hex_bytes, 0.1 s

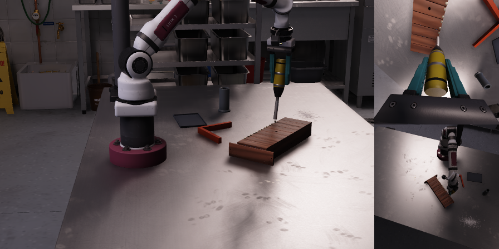R 298 435 1841, 3 99 10, -89 -2 45, 37. Camera 621, 0 30 95, 100 1 0

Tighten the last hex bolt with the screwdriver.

8378097EE8127637FEA8B
